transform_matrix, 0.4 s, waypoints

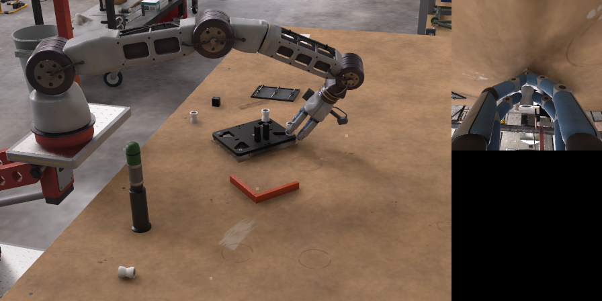R 879 280 45, -59 7 -81, -3 -100 -6, 0, tips 18 -5 145, 18 6 145, -18 15 146, -18 -15 147. Base. Camera 1272 -1474 928, -29 84 -46, 95 31 -4
matrix: 0.810 -0.029 -0.585 0.879 0.013 -0.998 0.067 0.280 -0.586 -0.062 -0.808 0.045; gripper: 0.000; thumb: 0.018 -0.005 0.145; index: 0.018 0.006 0.145; middle: -0.018 0.015 0.146; ring: -0.018 -0.015 0.147
base: 0.000 0.000 0.000

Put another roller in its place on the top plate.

matrix: 0.806 -0.029 -0.591 0.877 0.017 -0.997 0.072 0.280 -0.591 -0.068 -0.804 0.039; thumb: 0.018 0.001 0.142; index: 0.018 -0.006 0.139; middle: -0.018 -0.001 0.140; ring: -0.018 0.001 0.140
base: 0.000 0.000 0.001
